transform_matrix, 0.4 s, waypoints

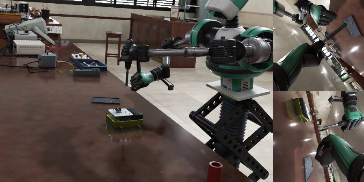R 484 -184 85, 71 -25 -66, 62 66 43, 0, tips 18 40 106, 19 53 108, 7 44 70, -10 41 62, -21 40 56. L 593 -126 274, 64 -76 -9, 76 63 13, 0, tips 35 -64 103, 20 -40 66, 5 -38 66, -10 -34 61, -22 -33 58. Base. Camera 1105 1400 540, -37 -89 -26, -93 36 8
right matrix: -0.327 0.623 0.711 0.484 0.712 0.657 -0.248 -0.184 -0.621 0.425 -0.659 0.085; gripper: 0.000; thumb: 0.018 0.040 0.106; index: 0.019 0.053 0.108; middle: 0.007 0.044 0.070; ring: -0.010 0.041 0.062; little: -0.021 0.040 0.056
left matrix: 0.043 0.764 0.644 0.593 0.157 0.631 -0.759 -0.126 -0.987 0.134 -0.093 0.274; gripper: 0.000; thumb: 0.035 -0.064 0.103; index: 0.020 -0.040 0.066; middle: 0.005 -0.038 0.066; ring: -0.010 -0.034 0.061; little: -0.022 -0.033 0.058
base: 0.000 0.000 0.000

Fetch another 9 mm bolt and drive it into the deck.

right matrix: -0.367 0.442 0.818 0.480 0.554 0.811 -0.189 -0.158 -0.747 0.384 -0.543 0.092; thumb: 0.018 0.042 0.105; index: 0.019 0.051 0.106; middle: 0.007 0.044 0.069
left matrix: 0.039 0.764 0.644 0.593 0.157 0.632 -0.759 -0.126 -0.987 0.130 -0.095 0.275; thumb: 0.035 -0.064 0.102; index: 0.021 -0.046 0.058; middle: 0.006 -0.045 0.059; ring: -0.011 -0.042 0.055; little: -0.021 -0.040 0.048
